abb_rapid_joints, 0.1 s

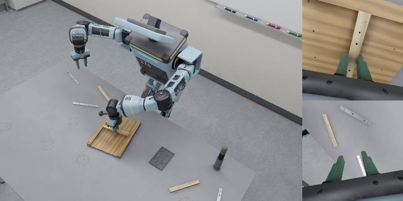R joints 115 67 -70 116 -82 107 -21, 429 -345 1032, -1 1 -100, 94 -34 -1, 42. L joints 111 13 -106 75 -92 76 -12, 547 68 796, -2 7 -100, -97 -26 0, 20. Torso joints 408. Base. Camera 1381 882 2212, -59 -40 -70, -61 79 7
T_ROB_R: MoveAbsJ [114.8,67.4,-69.7,115.7,-82.1,107.1,-20.6], vmax, fine, tool0;
T_ROB_R: g_MoveTo 41.7;
T_ROB_L: MoveAbsJ [111.2,12.9,-106.5,75.1,-91.6,76.0,-11.7], vmax, fine, tool0;
T_ROB_L: g_MoveTo 19.6;
Set_torso [407.8];
Set_base [0.0,0.0,0.0];

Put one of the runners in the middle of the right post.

T_ROB_R: MoveAbsJ [114.7,67.4,-69.7,115.6,-82.1,107.1,-20.7], vmax, fine, tool0;
T_ROB_L: MoveAbsJ [110.7,14.0,-106.0,76.2,-92.2,73.9,-11.6], vmax, fine, tool0;
T_ROB_L: g_MoveTo 0.0;
Set_base [-0.1,0.2,0.0];
